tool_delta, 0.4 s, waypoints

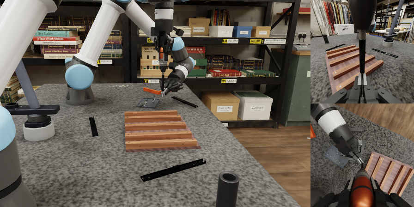R 36 117 1061, 0 100 -1, 47 -1 -88, 34. L 49 279 1081, -46 34 -82, -87 0 49, 2. Camera 379, 0 30 95, 100 -1 0

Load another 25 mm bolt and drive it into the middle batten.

R500500500501501466491 L500500500500500500499
